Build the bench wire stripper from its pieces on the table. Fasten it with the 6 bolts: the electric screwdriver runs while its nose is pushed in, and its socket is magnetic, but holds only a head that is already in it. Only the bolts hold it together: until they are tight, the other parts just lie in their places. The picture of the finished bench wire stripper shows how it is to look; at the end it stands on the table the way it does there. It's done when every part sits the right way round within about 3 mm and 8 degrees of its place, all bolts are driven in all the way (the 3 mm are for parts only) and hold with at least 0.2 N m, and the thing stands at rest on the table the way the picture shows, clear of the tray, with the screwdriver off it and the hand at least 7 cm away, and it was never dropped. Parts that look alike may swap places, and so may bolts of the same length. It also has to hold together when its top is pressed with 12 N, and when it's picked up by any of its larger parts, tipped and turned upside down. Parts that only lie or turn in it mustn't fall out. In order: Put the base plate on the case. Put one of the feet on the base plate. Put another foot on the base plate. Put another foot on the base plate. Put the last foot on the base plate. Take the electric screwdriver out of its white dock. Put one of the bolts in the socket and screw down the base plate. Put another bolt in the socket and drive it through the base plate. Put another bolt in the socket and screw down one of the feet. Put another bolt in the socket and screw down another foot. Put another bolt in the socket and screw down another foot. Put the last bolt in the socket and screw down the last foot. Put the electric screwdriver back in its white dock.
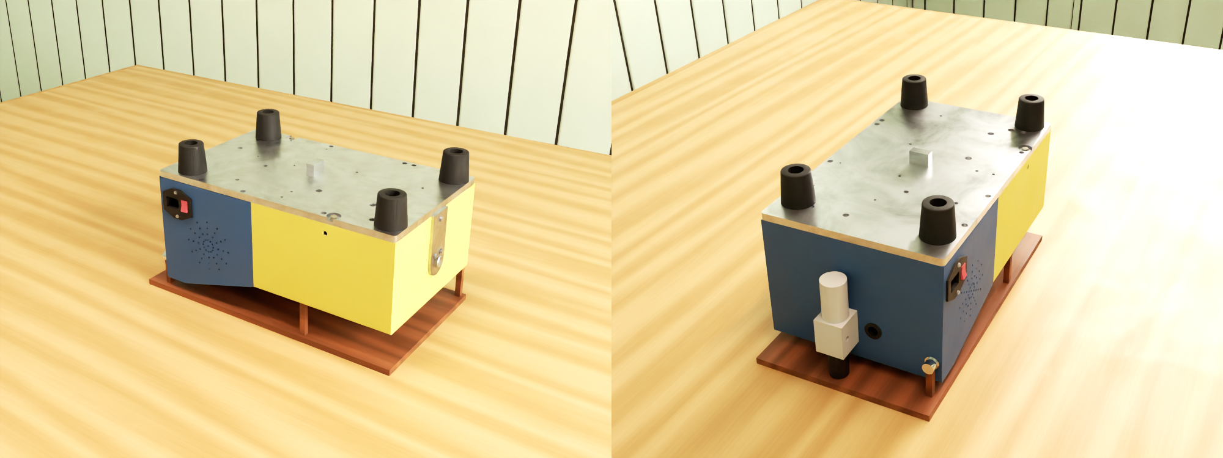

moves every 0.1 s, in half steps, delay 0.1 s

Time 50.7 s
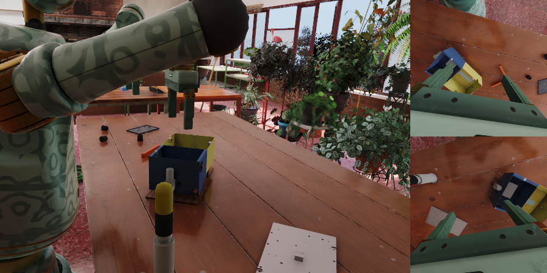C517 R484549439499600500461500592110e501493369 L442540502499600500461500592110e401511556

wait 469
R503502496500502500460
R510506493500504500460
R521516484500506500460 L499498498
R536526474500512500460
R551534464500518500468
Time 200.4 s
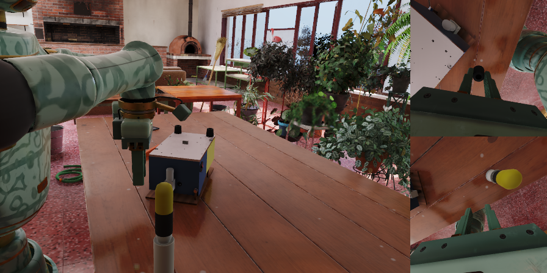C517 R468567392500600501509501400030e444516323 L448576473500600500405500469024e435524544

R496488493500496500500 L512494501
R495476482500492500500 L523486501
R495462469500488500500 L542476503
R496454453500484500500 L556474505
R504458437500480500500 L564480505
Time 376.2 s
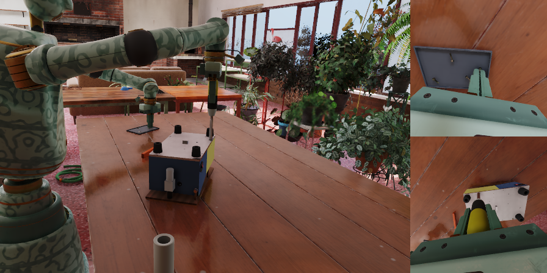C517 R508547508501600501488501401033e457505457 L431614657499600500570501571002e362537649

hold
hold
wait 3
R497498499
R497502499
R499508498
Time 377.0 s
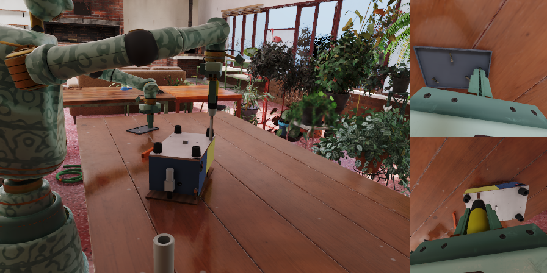C517 R508547508500600501488501401033e457505457 L431614657499600500570501571002e362537649

R500512500
hold
hold
R499508498
hold
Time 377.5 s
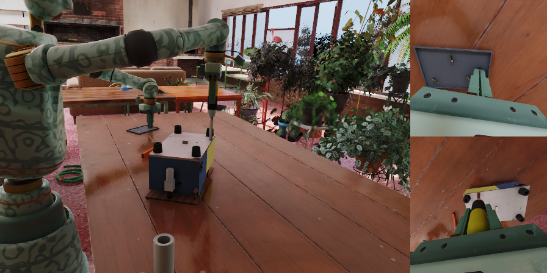C517 R508548508501600501488501401033e457505457 L431614657499600500570501571002e362537649

R499510498
hold
hold
R500510500
hold
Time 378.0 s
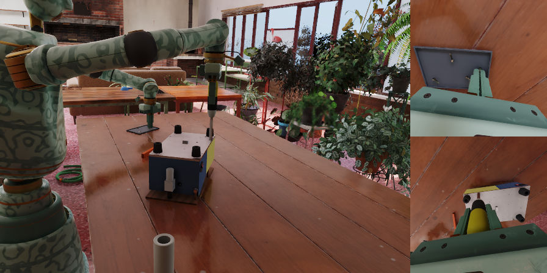C517 R507548508501600501488501401033e457506456 L431614657499600500570501571002e362537649

hold
R499510498
hold
hold
R500510500
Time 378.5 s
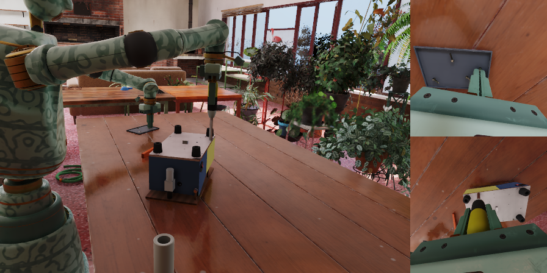C517 R507549508501600501488501401033e457506456 L431614657499600500570501571002e362537649

hold
R500512500
hold
hold
hold
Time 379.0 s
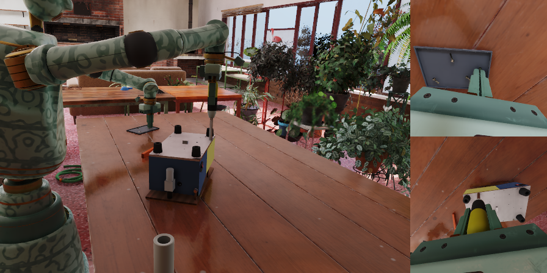C517 R507549508501600501488501401033e457506456 L431614657499600500570501571002e362537649

hold
hold
hold
R499510498
hold
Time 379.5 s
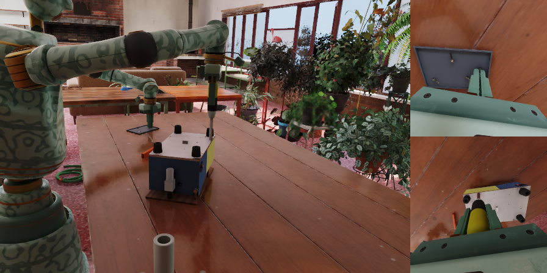C517 R508549508501600500488501401033e457506456 L431614657499600500570501571002e362537649

hold
R500512500
hold
hold
hold
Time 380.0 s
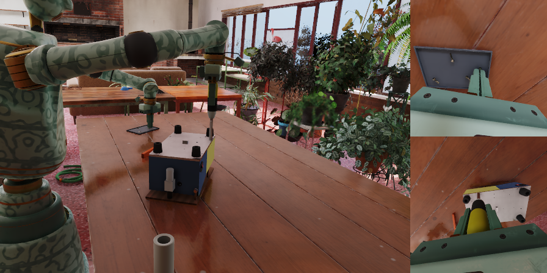C517 R507549508501600500488501401033e457506456 L431614657499600500570501571002e362537649

hold
hold
hold
hold
hold
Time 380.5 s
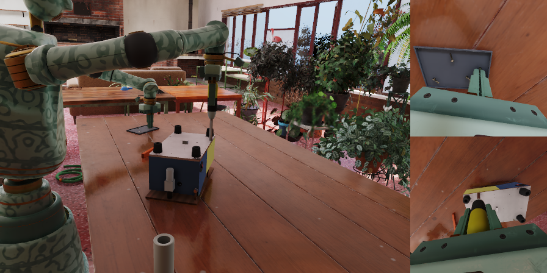C517 R507549508501600500488501401033e457506456 L431614657499600500570501571002e362537649

R499512498
hold
hold
R502510499
hold
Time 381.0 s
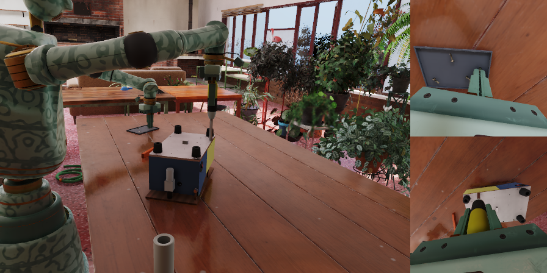C517 R507550508501600501488501401033e457506456 L431614657499600500570501571002e362537649

hold
hold
hold
hold
hold
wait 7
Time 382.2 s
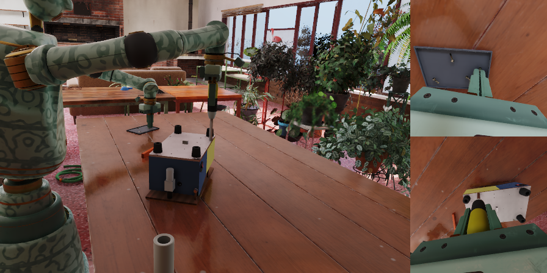C517 R508550508501600501488501401033e457506456 L431614657499600500570501571002e362537649

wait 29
L500496500
R499504498 L500488500
R499496498 L501480497500502500500
R499486498 L503472489497508499500
R500476500 L507468478494518497500
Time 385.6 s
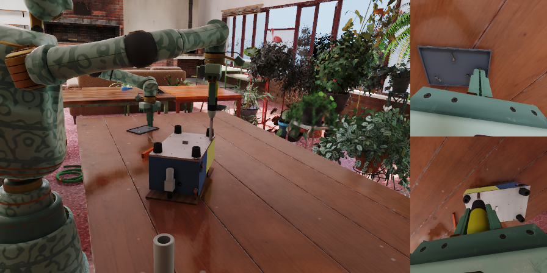C517 R508549508501600501488501401033e457506456 L431611657499600500571501571002e362536650

R498460501 L510470468489530492500
R493452504499496498500 L512474458486538489500
R486456512500488500500 L514482450485546488500
R478458523500476500500 L518488443484550486500
R467460535500464500500 L518492443485550483500
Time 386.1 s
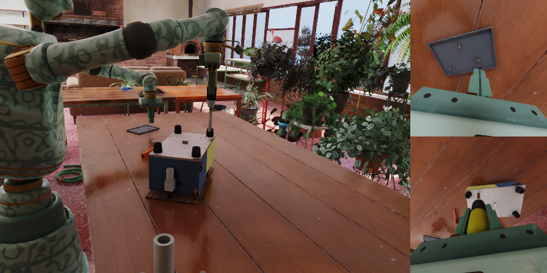C517 R506539509500600501494501400033e456500458 L435604647506599488590500544002e361534651

R455462548500454500500 L518490443484550479500
R447468554500446500500 L518490443486550478500
R444474556500442500500 L517492442488550477500
R444480556501440502500 L517490442487550475500
R444486558501442502500 L518490443488550472500
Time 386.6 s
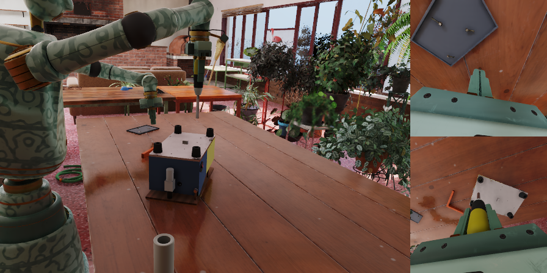C517 R494531522500600501539500408033e454494463 L440602632515595472599485501002e360536650

R444492558503442501500 L518488443490548472500
R444498558502440499500 L518488443492546471500
R444504556500440500500 L517488442491546469500
R443508559500442500500 L518488443491544466500
R444512558501442502500 L518488443493544465500
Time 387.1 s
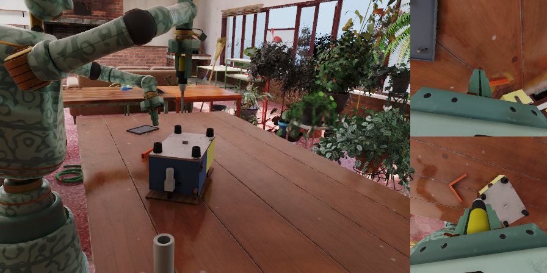C517 R479531538500600501581501441033e453492470 L445599617523587455583459462002e361540649

R446518553501444502500 L518488443495542464500
R453528544500452500500 L517488442494542463500
R463534537502462499500 L517488442495540460500
R474534525502476499500 L518488443497540459500
R484528513501486502500 L519488445497538459500
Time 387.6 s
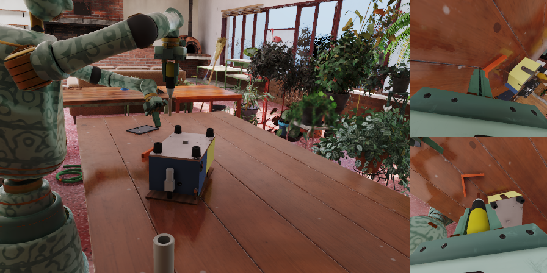C517 R467539550499600501598501481033e453494479 L450597602531575441545434439002e362545647

R494518505 L516488444498536456500
R498510501 L516488444498534456500
L516486444498532454500
L518484443500532453500
L516486444500530453500
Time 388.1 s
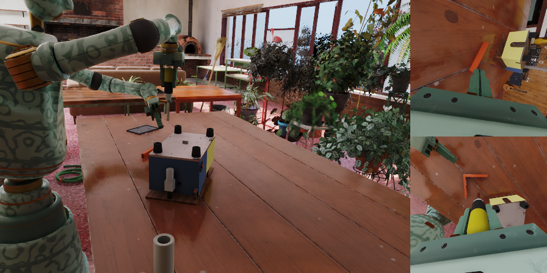C517 R466543551498600501599502484033e454497480 L455593586538559429490426434002e365553643

L514486445500528453500
L515486447501526450500
L516486444502526447500
L516488444502524447500
L517486446502520447500
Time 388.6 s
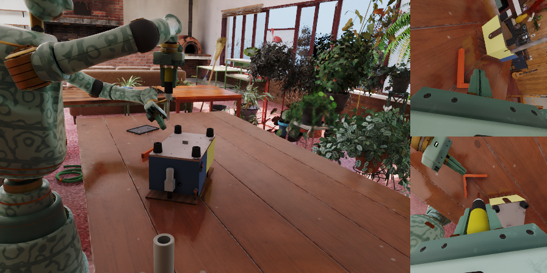C517 R466543551498600501599502484033e454497480 L459590573542543420447440440002e367560638

L517486446504518446500
L516486444504516446500
L516486444504516446500
L515486447505514448500
L512488453505510453500
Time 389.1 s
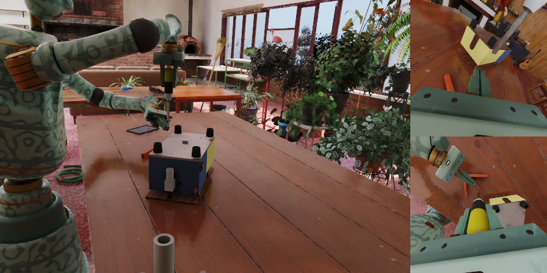C517 R466543551499600501599502484033e454497480 L464587559545525414417475449002e370569629

L509490461502506461500
L507492474501504472500
L505496484502502483500
L501498493
hold
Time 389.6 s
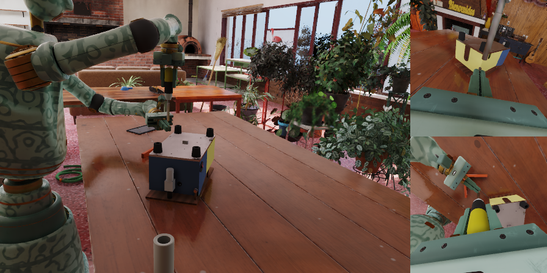C517 R466543551498600501599502484033e454497480 L466585551546515413412500453002e372575621

hold
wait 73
R498500501
R498508501
R500514500
R502516499
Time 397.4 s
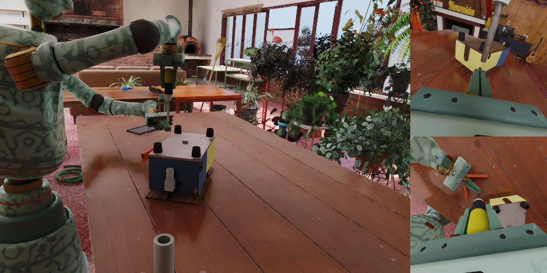C517 R466544552498600501599502484033e454498480 L466585551546515413412500453002e372575621

R502516499
R499510498e505516497
R499506498
R500502500
hold
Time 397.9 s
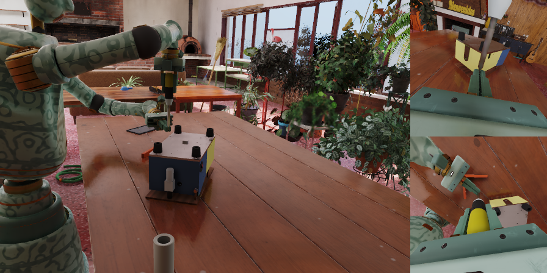C517 R467548551498600501599502484033e455501479 L466585551546515413412500453002e372576622

R497500499 L497496499
R499500498499502498500
R500500500499506498500
R500500500499512498500
R500500500499514498500
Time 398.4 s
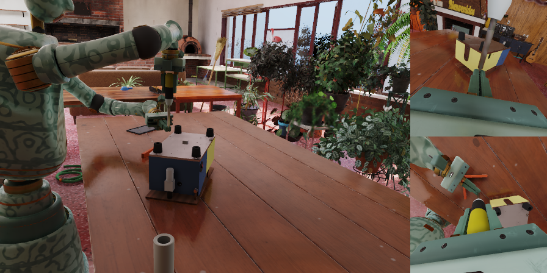C517 R467548552498600501598502481033e455501480 L466585551546515413412500453002e372576622

R498500501501516497500
R497500499501516497500
R497500499502514499500
R498500496500514500500
R501500497500514500500
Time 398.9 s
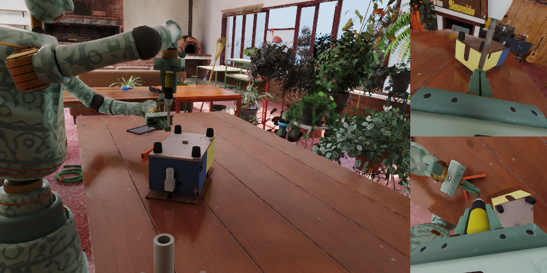C517 R467548552499600502595502468033e456502480 L466585551546516413412500453002e372576622

R501502497500514500500
R501502497499524498500
R499500498499550498500
R498500501499574498500
R498502501499586498500
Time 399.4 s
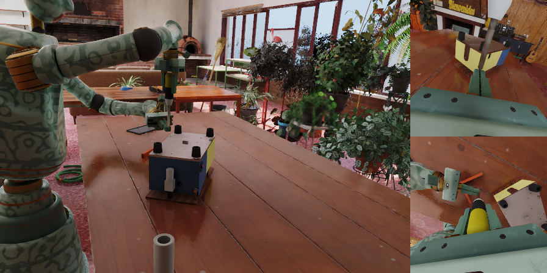C517 R467548551499600502577502436033e456503479 L466585551546516413412500453001e372576622

R498502501499590498500
R500500500499590498500
R499500498499590498500
R497500499499590498500
R497500499499588498500e503522505
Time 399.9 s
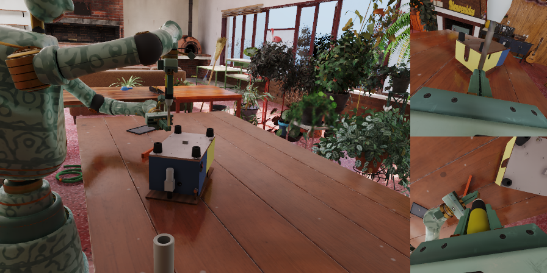C517 R467548551500600502514502401033e457505480 L466585551546515413412500453002e372576622

R500500500499588498500
R500500500500588500500
R499500498500590500500
R499500498499578498500
R499500498499546498500
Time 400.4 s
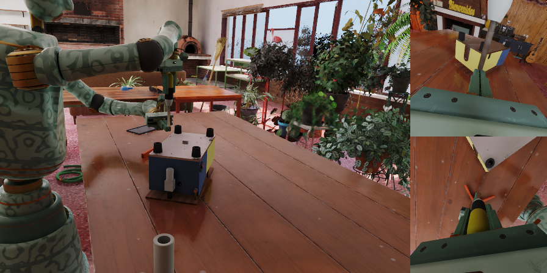C517 R467549551500600501439501421033e457510481 L466585551546515413412500453002e372575621

hold
hold
hold
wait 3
L498498501499502498514
L498498501499502498510
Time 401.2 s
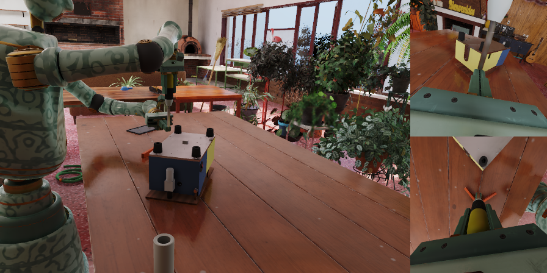C517 R467549551500600501429500429033e457511481 L466585551546515413412500453001e372575621

L498498501500500500500
L499500498
hold
hold
R498496501
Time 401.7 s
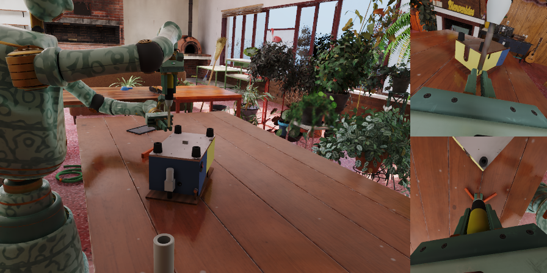C517 R467549551501600500429501429033e457511481 L466585551546515412412500453011e372575621

R498492501
R497488499
R497480499
R499472498
R499472498
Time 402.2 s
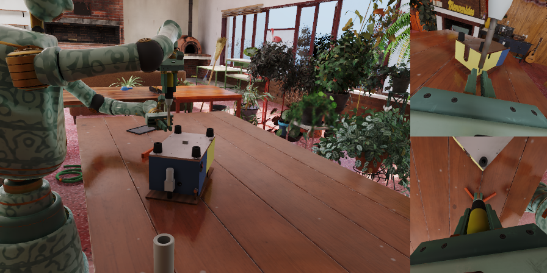C517 R467547551501600500429501429033e457510482 L466585551546515413412500453011e372575621

R497480499
R498488501
hold
hold
hold
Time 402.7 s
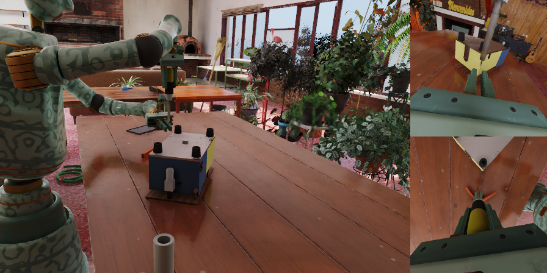C517 R467543551501600500429501429033e456507482 L466585551546515413412500453011e372575621

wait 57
R499496498500498500500 L498500501
R501494493500492500500 L496502505498500501500
R504490487500484500500 L493504513498498505500
R507484478500472500500 L489504522498498517500
R511480469500460500500 L486506530496496527500
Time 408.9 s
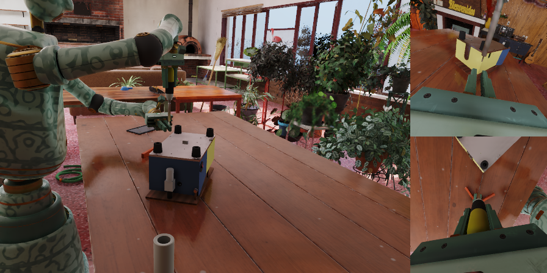C517 R468542549500600500436500423033e456506481 L466586553546516413412497453011e371575622

R514478461500450500500 L486508539495492539500
R516478458500444500500 L484510542494490548500
R516474458500442500500 L484508542492488554500
R516474458500442500500 L485508544492484554500
R516474458500440500500 L485508544492482554500
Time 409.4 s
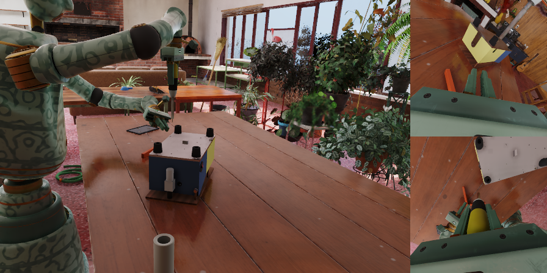C517 R472537539500600501478501402033e456501472 L462588563545529415425460447011e368569630

R515476456499440498500 L484508542493482556500
R516480458499444498500 L485508541495480555500
R514484461500448500500 L485508541494478553500
R511494469498458501500 L484510542494476553500
R507504478498470501500 L485508544494474553500
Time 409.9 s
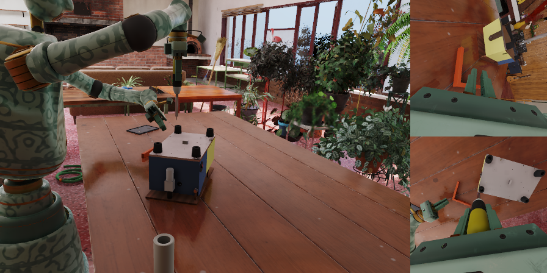C517 R476533529500600501528501404033e455496462 L458591575542545421464428440011e366561638

R505510488499482498500 L485508544495472552500
R502512495500492500500 L485508544496470549500
R498508496500498500500 L485508544496468549500
L485508546496468549500
L485508544495466547500
